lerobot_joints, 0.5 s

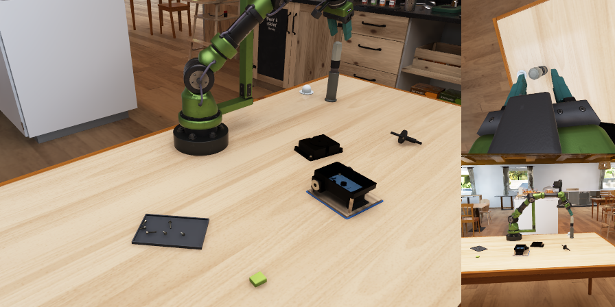R joints -55 42 53 63 -53 73 -6, 57 600 262, -6 46 -89, 99 -5 -9, 52. Camera 875 -647 553, -66 58 -48, 66 75 0
{"j1.pos": -54.7, "j2.pos": 41.6, "j3.pos": 52.8, "j4.pos": 62.7, "j5.pos": -53.2, "j6.pos": 72.8, "j7.pos": -5.8, "grip.pos": 55}

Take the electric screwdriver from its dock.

{"j1.pos": -56.3, "j2.pos": 43.7, "j3.pos": 54.4, "j4.pos": 61.7, "j5.pos": -54.7, "j6.pos": 67.5, "j7.pos": -13.6, "grip.pos": 55}
